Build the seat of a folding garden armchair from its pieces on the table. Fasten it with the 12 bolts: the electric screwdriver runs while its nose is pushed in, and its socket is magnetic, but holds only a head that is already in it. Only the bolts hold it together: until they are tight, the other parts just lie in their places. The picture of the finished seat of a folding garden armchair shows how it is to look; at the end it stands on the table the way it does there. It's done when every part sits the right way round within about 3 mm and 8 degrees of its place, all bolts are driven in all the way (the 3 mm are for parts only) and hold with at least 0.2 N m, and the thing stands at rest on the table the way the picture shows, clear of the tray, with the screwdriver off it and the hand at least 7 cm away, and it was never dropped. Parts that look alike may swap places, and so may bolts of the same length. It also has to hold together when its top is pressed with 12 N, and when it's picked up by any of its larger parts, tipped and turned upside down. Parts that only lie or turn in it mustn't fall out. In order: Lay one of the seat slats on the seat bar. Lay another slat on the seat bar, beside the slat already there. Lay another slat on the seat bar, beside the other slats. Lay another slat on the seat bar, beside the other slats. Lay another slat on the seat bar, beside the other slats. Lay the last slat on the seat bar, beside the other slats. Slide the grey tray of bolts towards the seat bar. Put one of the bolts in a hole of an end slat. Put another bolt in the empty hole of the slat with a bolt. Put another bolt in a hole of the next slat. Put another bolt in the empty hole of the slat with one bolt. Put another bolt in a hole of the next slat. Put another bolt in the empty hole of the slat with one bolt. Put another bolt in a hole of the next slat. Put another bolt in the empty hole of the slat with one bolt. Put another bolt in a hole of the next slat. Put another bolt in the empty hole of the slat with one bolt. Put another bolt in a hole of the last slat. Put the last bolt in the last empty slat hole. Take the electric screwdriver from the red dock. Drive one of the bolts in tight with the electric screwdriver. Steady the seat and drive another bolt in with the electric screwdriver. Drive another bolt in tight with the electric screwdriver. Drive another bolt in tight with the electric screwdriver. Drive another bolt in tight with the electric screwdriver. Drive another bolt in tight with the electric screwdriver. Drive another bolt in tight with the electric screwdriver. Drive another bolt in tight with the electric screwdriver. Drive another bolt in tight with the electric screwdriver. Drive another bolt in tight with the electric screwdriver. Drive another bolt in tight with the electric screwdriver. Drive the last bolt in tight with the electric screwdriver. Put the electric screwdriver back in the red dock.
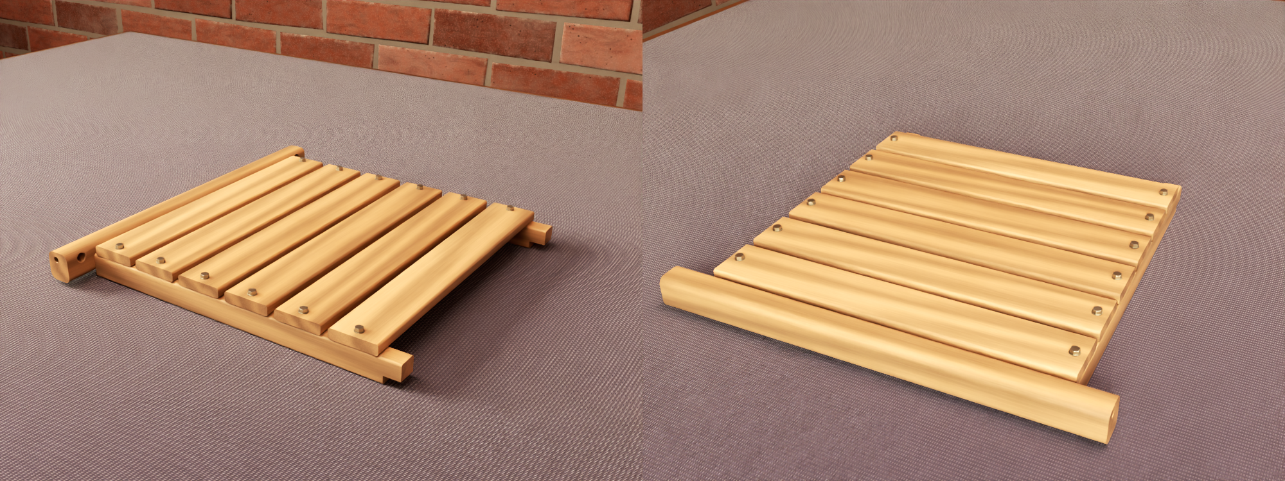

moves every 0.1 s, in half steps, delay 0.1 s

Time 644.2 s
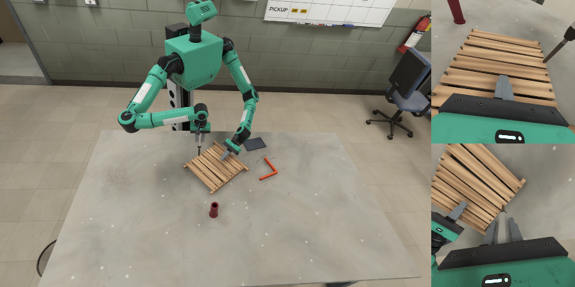C546 R495738485499600500400499495027e404698477 L530770477439556444432500573000e584734598

hold
hold
hold
R502506501
hold
